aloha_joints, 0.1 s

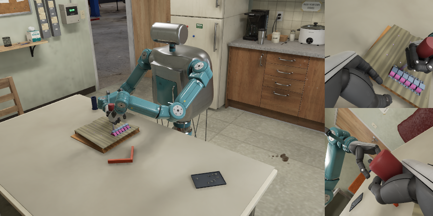R joints 30 28 -28 90 115 -59 11, 453 -47 168, -50 87 -4, 87 49 -6, 0, tips 34 65 101, 20 39 66, 6 39 65. L joints 65 13 -37 75 70 -99 34, 510 35 179, -66 -34 -68, -74 44 50, 14, tips 15 -26 124, 15 -68 125, 7 -44 74. Torso joints 268. Base. Camera 1216 1248 899, -58 -69 -43, -76 65 -3
[1.128, 0.218, -0.639, 1.311, 1.219, -1.721, 0.599, 0.15, 0.015, -0.026, 0.124, 0.015, -0.068, 0.125, 0.007, -0.044, 0.074, 0.522, 0.482, -0.482, 1.567, 2.010, -1.036, 0.198, 0.00, 0.034, 0.065, 0.101, 0.020, 0.039, 0.066, 0.006, 0.039, 0.065, 0.268, 0.000, 0.000, 0.000]

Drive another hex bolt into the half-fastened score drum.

[1.129, 0.217, -0.639, 1.308, 1.219, -1.721, 0.598, 0.15, 0.015, -0.027, 0.124, 0.015, -0.068, 0.125, 0.006, -0.044, 0.074, 0.519, 0.475, -0.480, 1.552, 2.019, -1.044, 0.187, 0.00, 0.034, 0.067, 0.101, 0.021, 0.048, 0.057, 0.006, 0.047, 0.057, 0.268, 0.000, 0.000, 0.000]
